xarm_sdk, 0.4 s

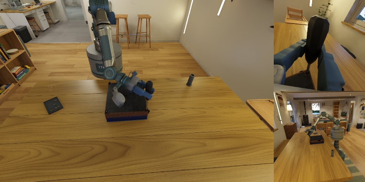R 742 343 995, 48 83 -30, 86 -50 -2, 31. Base. Camera 1224 226 1467, -74 7 -67, 7 100 2
arm.set_servo_cartesian([742.1, 343.3, 994.7, -175.8, -72.8, 55.7])
arm.set_gripper_position(294)
base.move(0.0, 0.0, 0.0)

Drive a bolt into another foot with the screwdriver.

arm.set_servo_cartesian([741.8, 343.9, 990.1, -175.6, -72.5, 55.5])
arm.set_gripper_position(4)
base.move(-0.1, -0.1, 0.0)
